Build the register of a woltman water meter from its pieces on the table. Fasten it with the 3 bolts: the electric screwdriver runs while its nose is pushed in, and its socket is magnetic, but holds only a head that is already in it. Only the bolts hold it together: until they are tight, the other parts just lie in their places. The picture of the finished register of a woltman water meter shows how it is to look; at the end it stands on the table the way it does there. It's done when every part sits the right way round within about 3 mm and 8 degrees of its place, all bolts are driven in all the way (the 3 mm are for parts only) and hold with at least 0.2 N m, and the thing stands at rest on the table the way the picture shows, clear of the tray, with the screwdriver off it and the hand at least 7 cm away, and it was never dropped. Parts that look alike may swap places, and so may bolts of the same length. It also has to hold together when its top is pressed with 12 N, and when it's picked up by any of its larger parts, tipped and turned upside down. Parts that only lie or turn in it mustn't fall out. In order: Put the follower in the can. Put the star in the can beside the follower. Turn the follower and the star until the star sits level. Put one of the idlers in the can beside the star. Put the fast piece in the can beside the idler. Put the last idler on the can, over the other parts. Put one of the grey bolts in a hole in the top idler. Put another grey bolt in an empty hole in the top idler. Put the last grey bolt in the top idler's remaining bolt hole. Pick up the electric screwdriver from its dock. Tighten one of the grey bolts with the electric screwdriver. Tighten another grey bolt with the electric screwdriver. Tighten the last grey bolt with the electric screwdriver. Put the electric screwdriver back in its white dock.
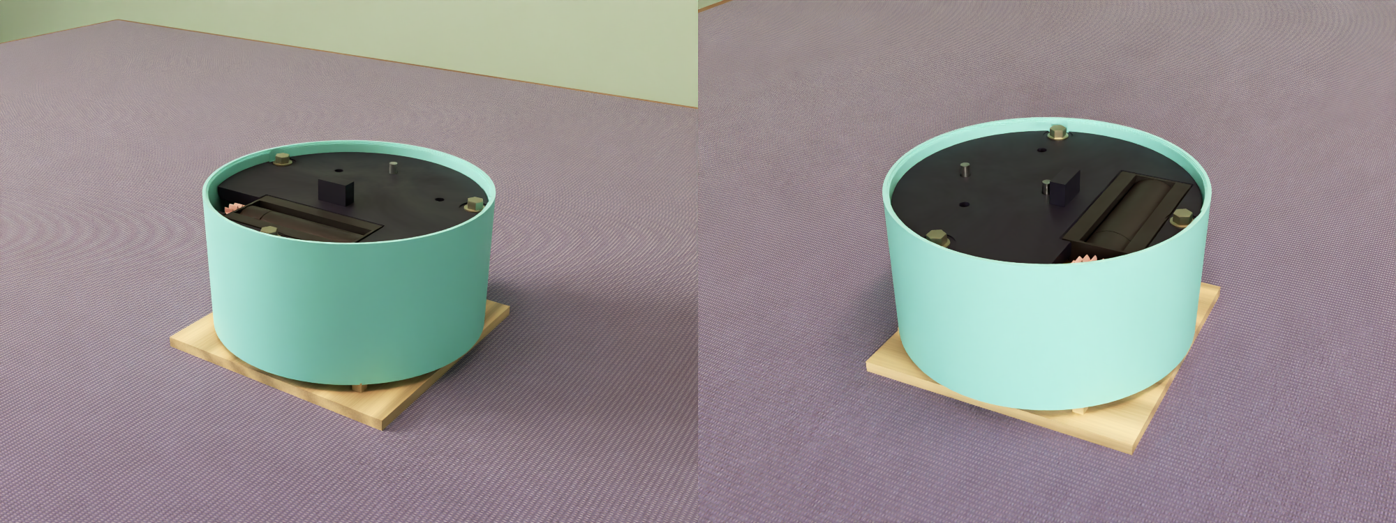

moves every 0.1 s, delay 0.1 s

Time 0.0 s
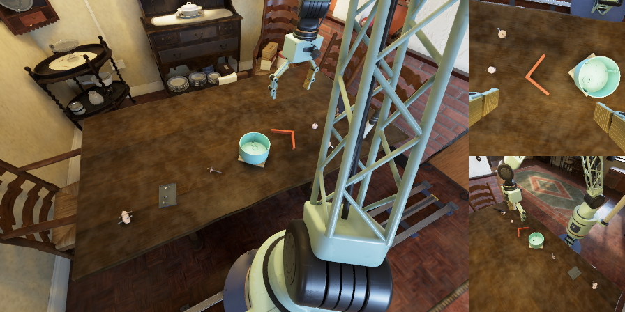C553 R564631444500600499409499459176e553467357

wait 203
R500503500
R500509500e500509500
R500517500e500517499
R500523500e500524499
R500526500e500527499
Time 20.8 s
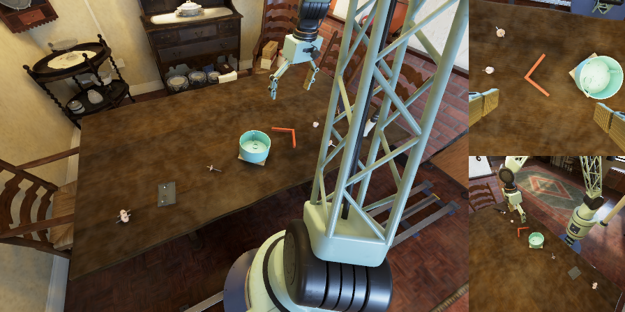C553 R564632444500600499409499459176e553466357

R500529500e500531499
R500533500e500535498
R500534500e499539496
R500534500e499541493
R500533500e499543490
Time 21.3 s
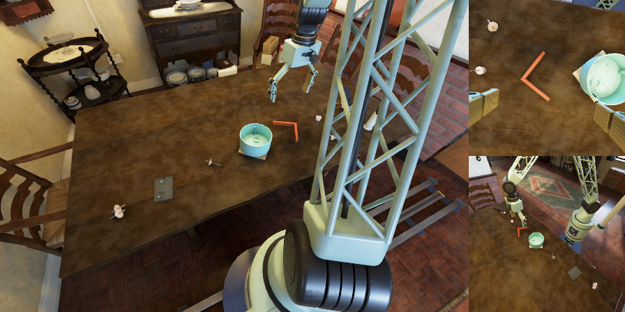C553 R564636444500600499409499459176e554469359

R500530500e498543488
R500526500e498541485
R500521500e498538484
R500515500e498532484
R500508500e498524485
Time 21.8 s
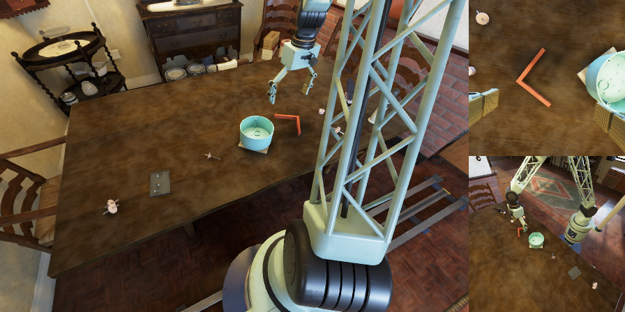C553 R564638444500600499409499459176e554469360

Re498516487
hold
hold
hold
hold
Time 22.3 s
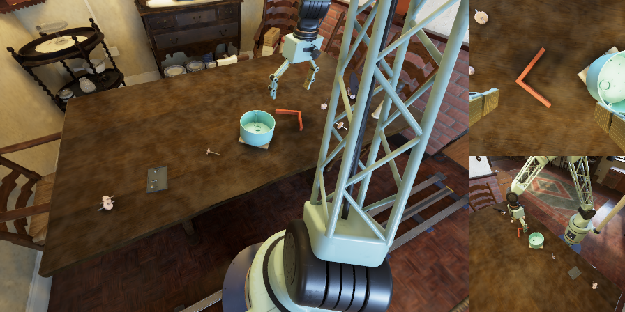C553 R564631444500600499409499459176e553467357

hold
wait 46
R500500500500500500460
R503499502500501500460
R508497504500501500460
R516495507500502500460
